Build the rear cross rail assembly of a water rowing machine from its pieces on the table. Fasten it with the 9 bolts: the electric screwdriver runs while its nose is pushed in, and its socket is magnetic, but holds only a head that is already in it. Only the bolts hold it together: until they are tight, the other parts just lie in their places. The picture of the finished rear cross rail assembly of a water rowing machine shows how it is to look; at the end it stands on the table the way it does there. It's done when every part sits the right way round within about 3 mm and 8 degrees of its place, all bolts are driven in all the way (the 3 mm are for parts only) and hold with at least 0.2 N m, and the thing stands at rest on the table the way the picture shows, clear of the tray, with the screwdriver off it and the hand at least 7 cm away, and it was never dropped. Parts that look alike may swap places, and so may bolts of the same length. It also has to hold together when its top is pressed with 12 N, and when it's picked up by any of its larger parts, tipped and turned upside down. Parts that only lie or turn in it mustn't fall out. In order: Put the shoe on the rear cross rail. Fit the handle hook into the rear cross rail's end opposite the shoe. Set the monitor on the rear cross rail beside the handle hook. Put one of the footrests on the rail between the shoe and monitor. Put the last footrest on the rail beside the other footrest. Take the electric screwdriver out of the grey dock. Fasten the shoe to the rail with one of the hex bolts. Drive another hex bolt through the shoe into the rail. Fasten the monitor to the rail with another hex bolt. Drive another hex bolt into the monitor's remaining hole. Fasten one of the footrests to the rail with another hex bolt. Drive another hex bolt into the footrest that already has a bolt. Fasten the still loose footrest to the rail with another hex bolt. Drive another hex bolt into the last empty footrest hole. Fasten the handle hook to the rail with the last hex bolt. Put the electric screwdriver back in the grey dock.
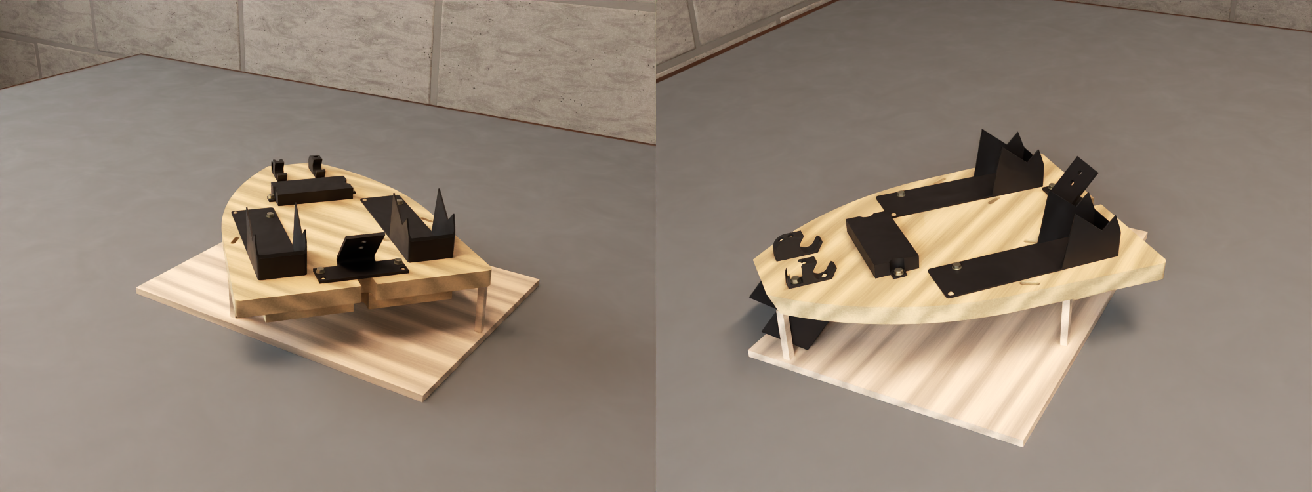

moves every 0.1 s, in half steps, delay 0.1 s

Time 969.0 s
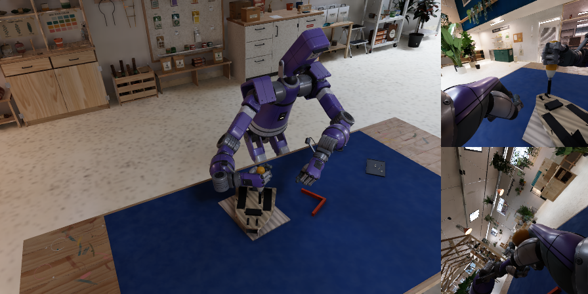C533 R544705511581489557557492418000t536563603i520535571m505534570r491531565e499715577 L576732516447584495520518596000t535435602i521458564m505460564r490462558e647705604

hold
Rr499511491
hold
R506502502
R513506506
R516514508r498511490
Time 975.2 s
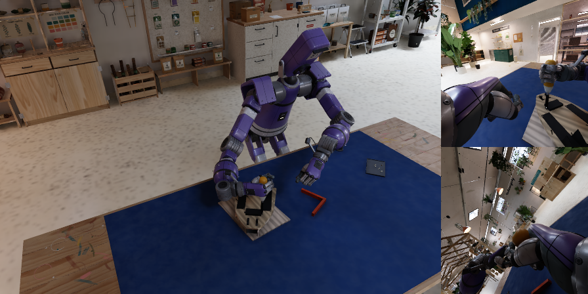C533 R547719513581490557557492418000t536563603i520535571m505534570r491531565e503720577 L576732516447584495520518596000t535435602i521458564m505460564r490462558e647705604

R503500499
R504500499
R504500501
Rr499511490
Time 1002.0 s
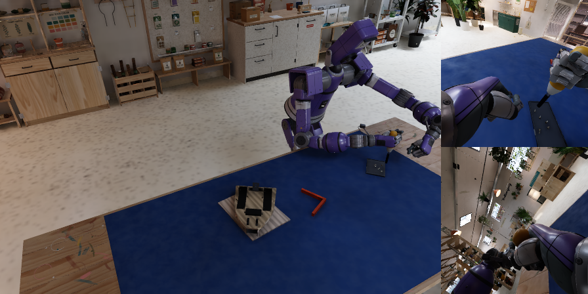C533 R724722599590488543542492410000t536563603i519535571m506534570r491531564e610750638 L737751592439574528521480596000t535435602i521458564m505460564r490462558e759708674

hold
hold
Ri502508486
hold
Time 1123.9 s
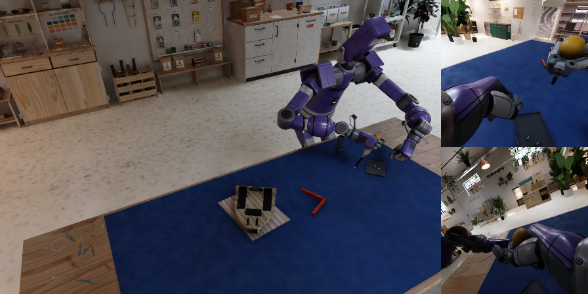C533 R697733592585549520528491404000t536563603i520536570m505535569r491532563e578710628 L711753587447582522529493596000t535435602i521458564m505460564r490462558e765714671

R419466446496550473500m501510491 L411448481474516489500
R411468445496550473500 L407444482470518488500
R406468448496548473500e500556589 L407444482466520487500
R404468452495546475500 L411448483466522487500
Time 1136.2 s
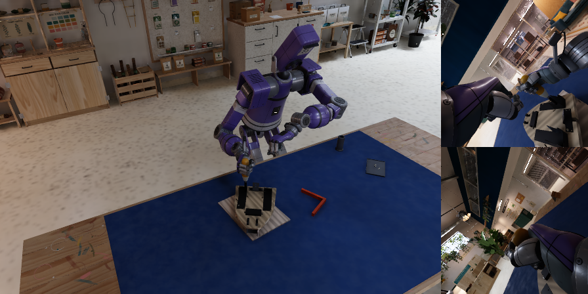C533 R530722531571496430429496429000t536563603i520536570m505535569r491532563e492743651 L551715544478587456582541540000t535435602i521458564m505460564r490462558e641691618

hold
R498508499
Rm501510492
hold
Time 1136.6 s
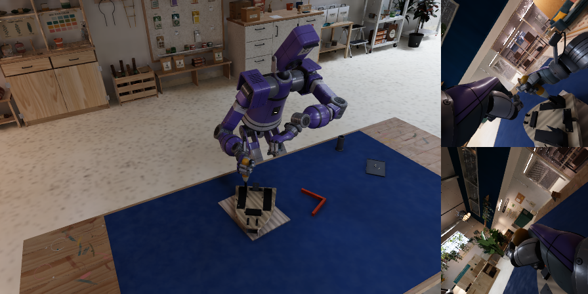C533 R530722531571496430430496429000t536563603i520536570m505535569r491532563e492743651 L551716544478587456582541540000t535435602i521458564m505460564r490462558e641691618

R498510499
Rm500510491
hold
hold
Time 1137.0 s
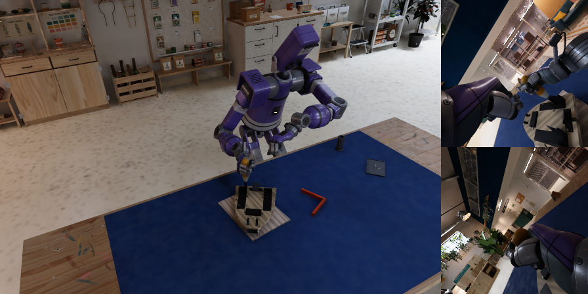C533 R530723531571496430430496429000t536563603i520536570m506535569r491532563e492743651 L551716544478587456582541540000t535435602i521458564m505460564r490462558e641691618

hold
Rm499510491
R497510501
hold
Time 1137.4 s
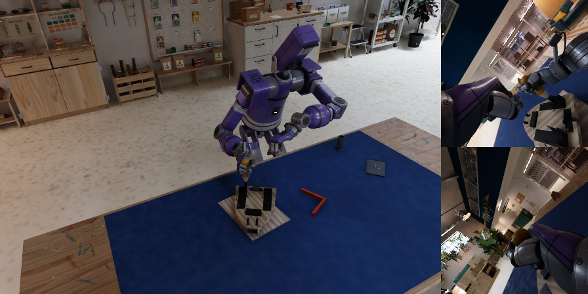C533 R530723531571496430430496429000t536563603i520536570m506535569r491532563e492743651 L551716544478587456582541540000t535435602i521458564m505460564r490462558e641691618

hold
hold
hold
R498510499
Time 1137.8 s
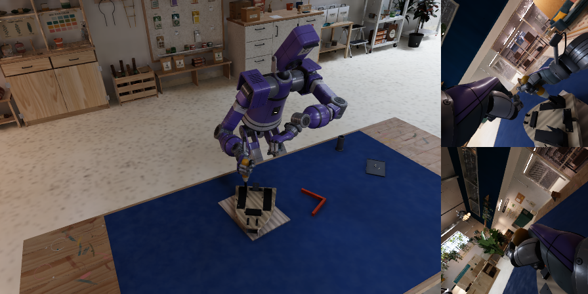C533 R530723531571496430430496429000t536563603i520536570m505535569r491532563e492743651 L551715544478587456582541540000t535435602i521458564m505460564r490462558e641691618

hold
hold
hold
hold
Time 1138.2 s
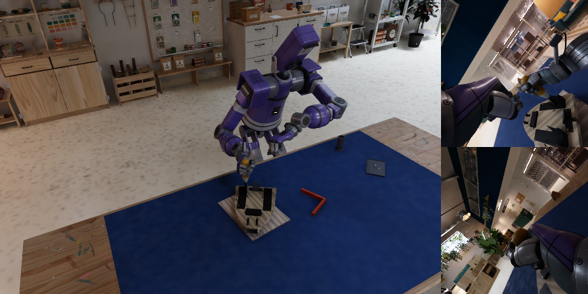C533 R530723531571496430430496429000t536563603i520536570m505535569r491532563e492743651 L551715544478587456582541540000t535435602i521458564m505460564r490462558e641691618

Rm500510492
Re576540512
hold
hold
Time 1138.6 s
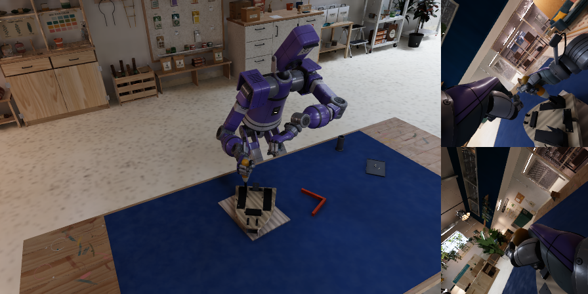C533 R530723531571496429429497429000t536563603i520536570m506535569r491532563e495745652 L551716544478587456582541540000t535435602i521458564m505460564r490462558e641691618

R499510502
hold
R498510499
hold
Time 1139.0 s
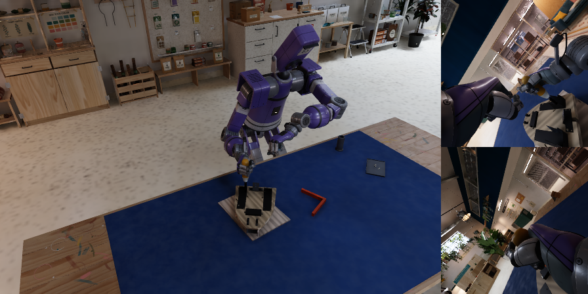C533 R530723531571496430429496429000t536563603i520536570m506535569r491532563e501748653 L551715544478587456582541540000t535435602i521458564m505460564r490462558e641691618

R498510499
Rm500510491
hold
hold
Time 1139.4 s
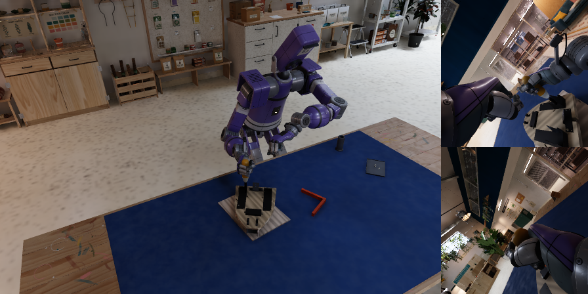C533 R530723531571496430429496429000t536563603i520536570m506535569r491532563e501748653 L551715544478587456582541540000t535435602i521458564m505460564r490462558e641691618

hold
hold
hold
hold
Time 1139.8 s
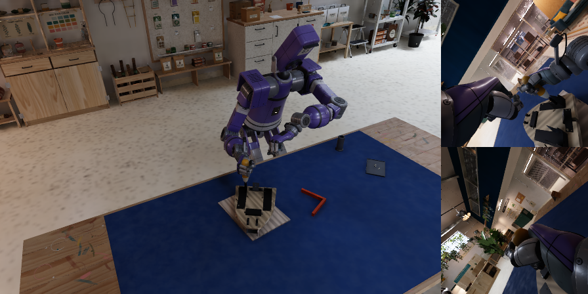C533 R530723531571496430430496429000t536563603i520536570m506534569r491532563e501748653 L551715544478587456582541540000t535435602i521458564m505460564r490462558e641691618

hold
Ri501509488
R498504499
R498498499
R498498499
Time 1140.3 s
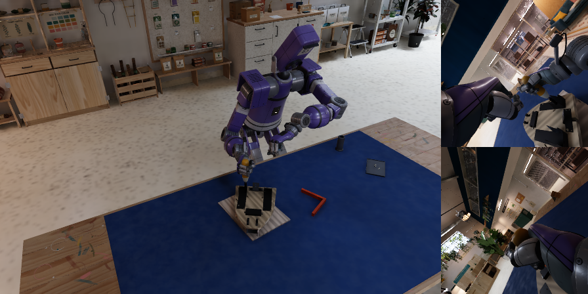C533 R530723531571496430429496429000t536563603i520536570m506534569r491532563e501748653 L551715544478587456582541540000t535435602i521458564m505460564r490462558e641691618

hold
R498508499
R498516499
hold
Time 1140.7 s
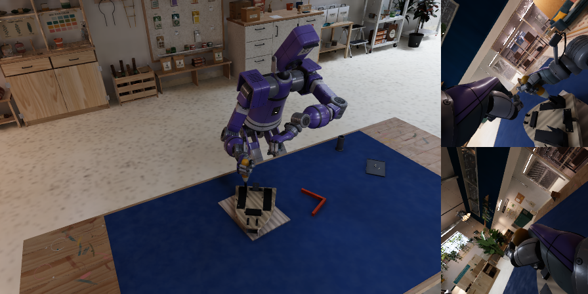C533 R530723531571496430429496429000t536563603i520536570m506534569r491532563e501748652 L551715544478587456582541540000t535435602i521458564m505460564r490462558e641691618

R500512500
hold
Rm499510492
hold
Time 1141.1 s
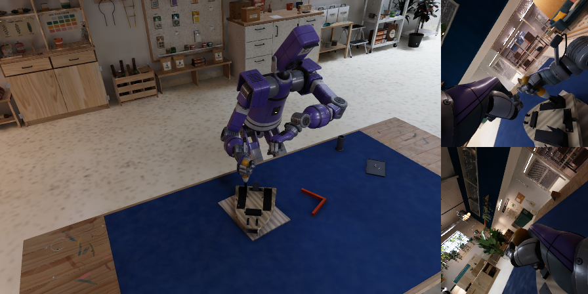C533 R530724531571496430430496429000t536563603i520536570m506534569r491532563e501748653 L551715544478587456582541540000t535435602i521458564m505460564r490462558e641691618

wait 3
Rm500510492
hold
hold
R496508499503500499500
R496508494505500497500
R495506490508500496500
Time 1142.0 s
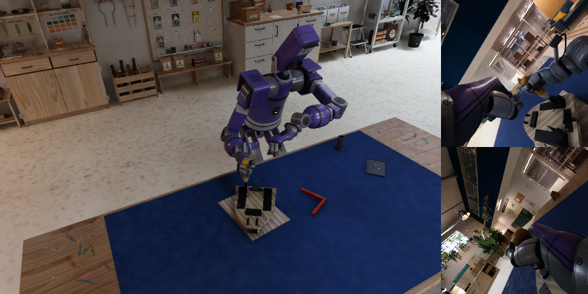C533 R530724531571497430430497429000t536563603i520536570m505535570r491532564e501748652 L551715544478587456582541540000t535435602i521458564m505460564r490462558e641691618

R494504485512500496500
R493504483512500496500
R493504483512500496500
R494502485511500497500m500510491
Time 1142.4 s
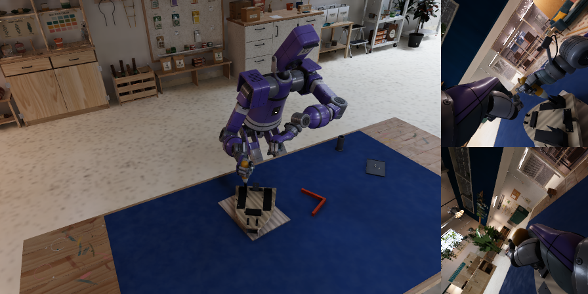C533 R529724528571500430430504429000t536563603i520536570m505535569r491532563e499747649 L551716544478587456582541540000t535435602i521458564m505460564r490462558e641691618

R496502488509500499500
R497500495
R499496502498500499500
R501492509493500502500i501508487
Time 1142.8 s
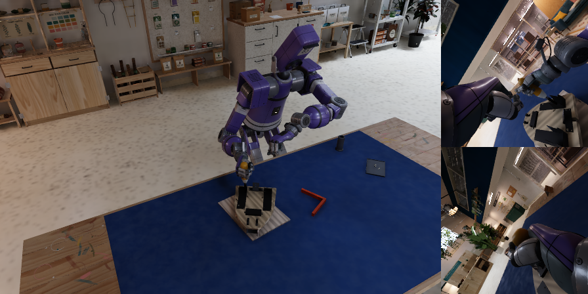C533 R528724526571502430430508429000t536563603i520536570m505535569r491532564e497746646 L551716544478587456582541540000t535435602i521458564m505460564r490462558e641691618

R503490511491500503500
R504488514490500505500
R505490518488500504500
R505496516488500504500
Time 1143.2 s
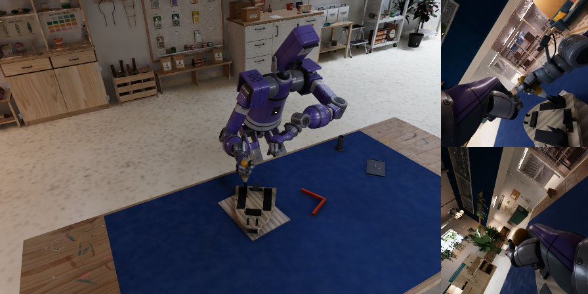C533 R529722529571499429429502429000t536563603i520536570m505535569r491532563e499747649 L551715544478587456582541540000t535435602i521458564m505460564r490462558e641691618

R504498512491500503500
R504498508
hold
hold
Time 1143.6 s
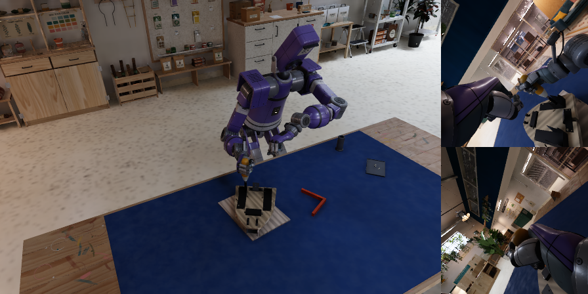C533 R529721531571495430429497429000t536563603i520536570m505535569r491532563e501748652 L551716544478587456582541540000t535435602i521458564m505460564r490462558e641691618

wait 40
Ri502508487
hold
R499496502 L502498501
R499480502 L509494505506494500500e509482499
R502462501i501508487r500509489 L519490513515484501500e517464499
R504442499501498503500 L530486523523474499500e523456501
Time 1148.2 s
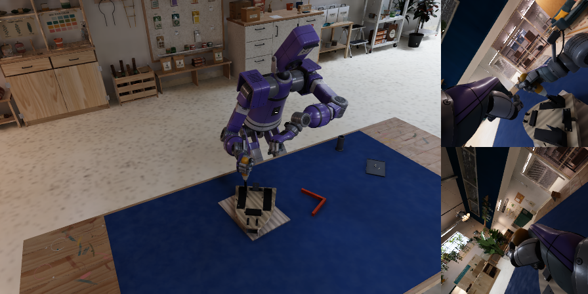C533 R529719531571495430429497429000t536563603i520536570m505535569r491532563e501748652 L553715545480588458581539544000t535435602i521458564m505460564r490462558e642690618

R513436500503494503500 L539486530532466500500
R542452495510484503500 L548494533535458503500
R573478490518472504500e445464442 L552502534532454504500e529488509
R597500488523464506500 L558514534530450506500
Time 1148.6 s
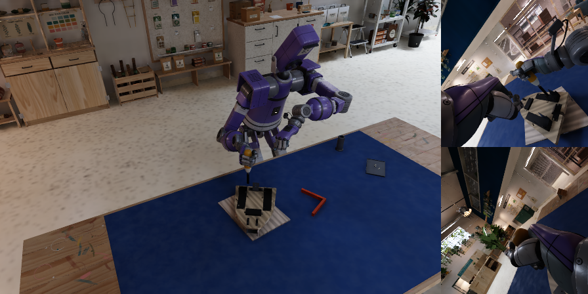C533 R535709531576499435435499424000t536563603i520536570m505534569r491532563e495745645 L561713552487596474566528570000t535435602i521458564m505460564r490462558e647683619

R604512490525460508500 L561524533527448509500
R604520498522458509500e450442427 L559536532522448511500
R603524506522454509500r499509490 L559544532517446514500
R602524517520452509500 L558554534513446517500
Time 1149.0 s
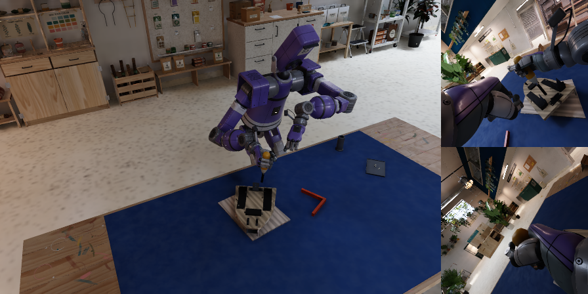C533 R557712530591511460459510409000t536563603i520536570m505534569r491532563e486736630 L574719559487598486533518593000t535435602i521458564m505460564r490462558e654685622

R600522522518450510500 L558564536511446518500
R594518533515450511500 L556570535506448521500e534560537
R587518541515448511500 L556576535503448522500
R579520549514446509500 L551580536500452525500
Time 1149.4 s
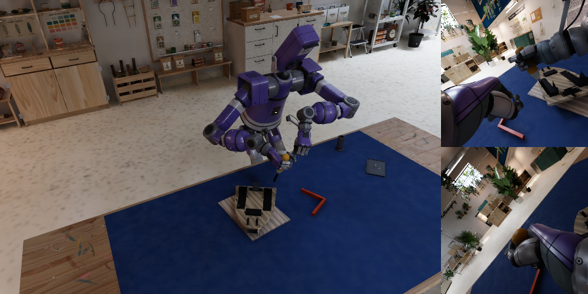C533 R579717538598520496492520402000t536563603i520536570m505535569r491532563e480722614 L585733566478596485493514599000t535435602i521458564m505460564r490462558e662697629

R570518555510444508500 L544580531498456525500
R562518560509442505500 L537574529496462524500e517568556
R557514565508440501500 L530562525496468520500
R545510563506440496500 L519542519498480514500
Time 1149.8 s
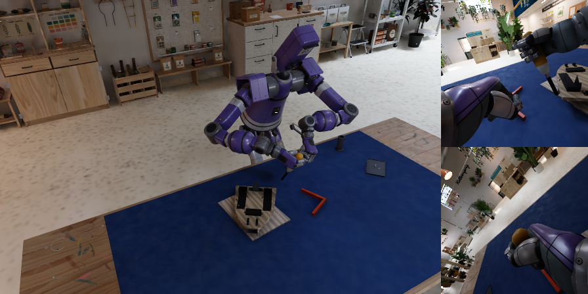C533 R593722551591522536529528409000t536563603i520536570m505535569r491532563e482713603 L594748572467591475462512592000t535435602i521458564m505460564r490462558e667712641

R532506563504442493500 L511528510498488508500
R518504561502442488500 L505514504499494504500
R507502555502444482500
R492502544502448473500
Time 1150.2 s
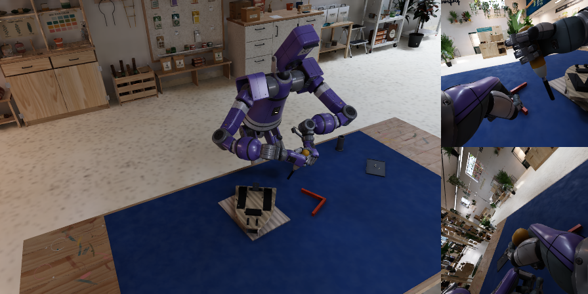C533 R597723565569515570566527430000t536563603i520536570m505535569r491532563e492722600 L596753574464589471454510588000t535435602i521458564m505460564r490462558e668719647

R479502531502454467500
R468504515500464462500
R465502499500474462500
R472504495499482470500
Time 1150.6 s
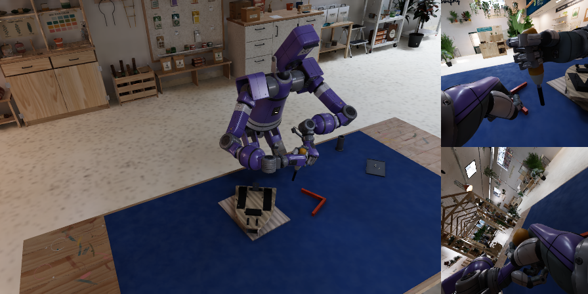C533 R592723571548500588587509452000t536563603i520536570m505534569r491532563e502729600 L596753574464589471454510588000t535435602i521458564m505460564r490462558e668719647

R482502496500490481500
R492502499499496489500
Ri501508487
hold
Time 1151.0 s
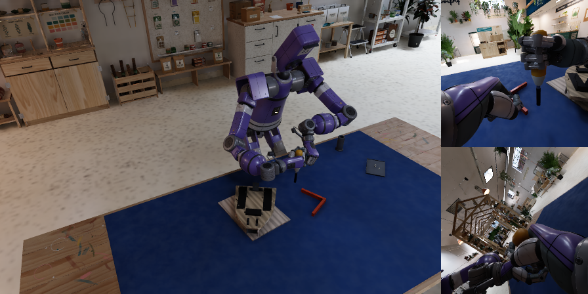C533 R588723571542494591591498458000t536563603i520536570m505534569r491532563e507732600 L596753574464589471454510588000t535435602i521458564m505460564r490462558e668719647

hold
R500500500497500501500
hold
R500498500
B500503500
B501506500
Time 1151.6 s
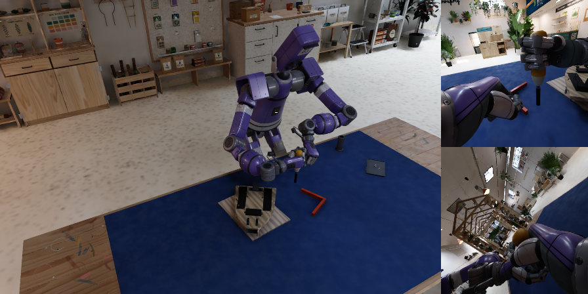C533 R588723571542494591591498458000t536563603i520536570m505534569r491532563e507732600 L596753574464589471454510588000t535435602i521458564m505460564r490462558e668719647

B501508500
B502511500
Rm501510492 B502513500
B502516500
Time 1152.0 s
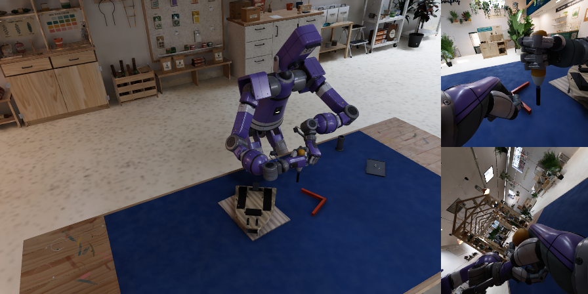C533 R592723572542494591591498458000t536563603i520536570m505534569r491532563e510732601 L599753575464589471454510588000t535435602i521458564m505460564r490462558e671719648

B502519501
B503521501
B504524500
Rm500510491 B504525500
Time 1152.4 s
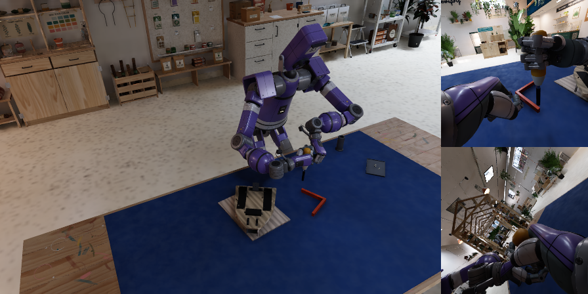C533 R601723575542494591591498458000t536563603i520536570m506535569r491532563e520732604 L609753578464589471454510588000t535435602i521458564m505460564r490462558e681719651

B504528500
B504530501
B504532501
B505533501
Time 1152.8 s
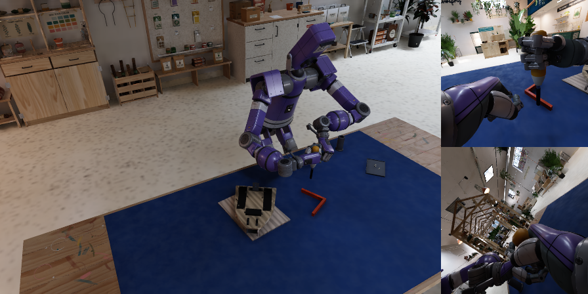C533 R611723578542494591591498458000t536563603i520536570m506534569r491532563e528732607 L619753581465589471453510588000t535435602i521458564m505460564r490462558e689719654

Rm499510492 B505535500
B505536500
B505538500
B505539501
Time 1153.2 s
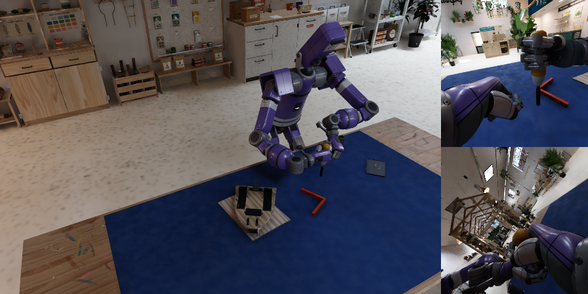C533 R625723583542494591591498458000t536563603i520536570m505535569r491532563e542732611 L633753586464589471453510588000t535435602i521458564m505460564r490462558e703719658

B506540501
B506540501
B506542500
B506542500
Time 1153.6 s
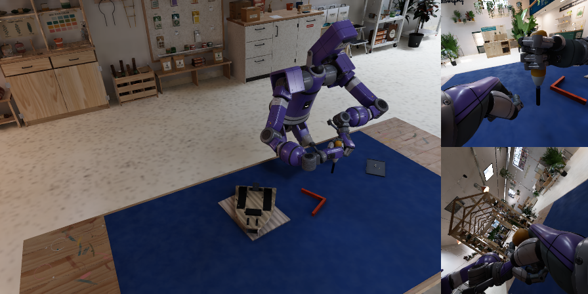C533 R642723588541494591591498458000t536563603i520536570m505535569r491532563e558732616 L649753591465589471453510588000t535435602i521458564m505460564r490462558e719719664

Rm500510491 B506542500
B506541501
B506542501
B506542501
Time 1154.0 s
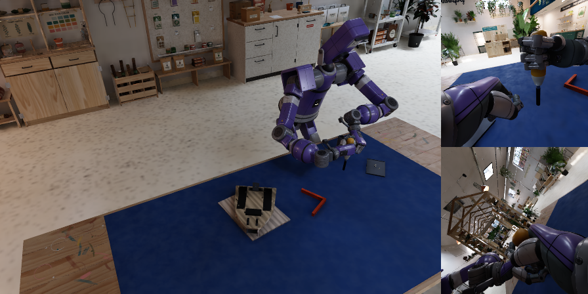C533 R658723594541494591591498459000t536563603i520536570m505534569r491532563e575732622 L666753597465589471453510588000t535435602i521458564m505460564r490462558e736719669

B505542500
B505540500
B505539501
B506538501
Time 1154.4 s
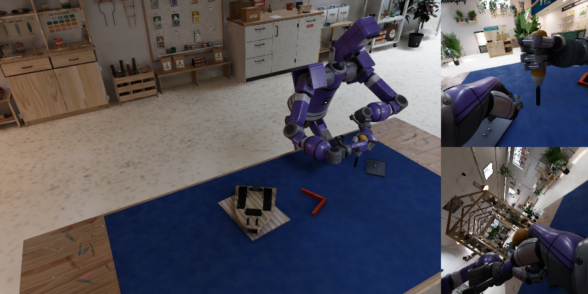C533 R675723600541494591591498459000t536563603i520536570m505534569r491532563e592732627 L683753603465589471453510588000t535435602i521458564m505460564r490462558e752719675

B506538501
B505536500
B504534500
Rm501510492 B504532500
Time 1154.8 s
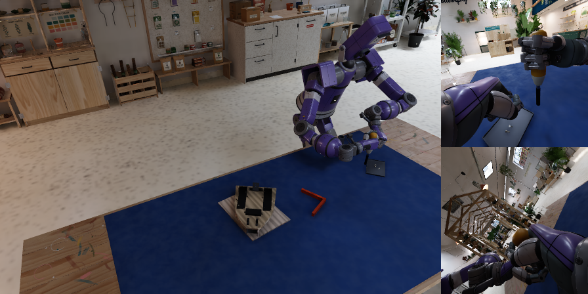C533 R690723604541494591591498459000t536563603i520536570m505534569r491532563e607732632 L698753608465589471453510588000t535435602i521458564m505460564r490462558e767719681

Ri500508486 B505531501
B504529501
B504527501
B503525500
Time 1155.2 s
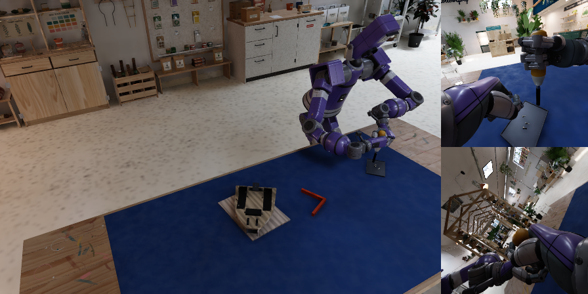C533 R702723608541494591591498459000t536563603i519536570m506535569r491532563e619732636 L710753612465589471453510587000t535435602i521458564m505460564r490462558e780719685

Rr500509490 B503523500
Ri501508487 B503520500
Rm500510491 B503518500
B502515500
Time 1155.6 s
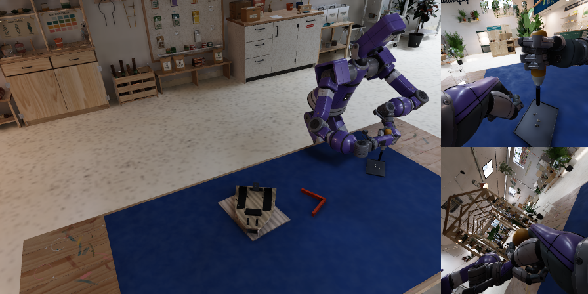C533 R711723612541494591591498459000t536563603i519536570m506535569r491532563e629732639 L719753615465589470453510587000t535435602i521458564m505460564r490462558e789719688

B502512500
B501509501
Rm499510492 B501507500
B501505500
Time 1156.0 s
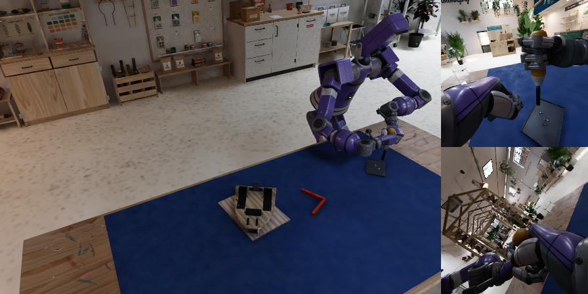C533 R716723613541494591591498459000t536563603i519536570m506534569r491532563e634732641 L724753617465589470452510587000t535435602i521458564m505460564r490462558e794719690

hold
hold
hold
Rr499509490
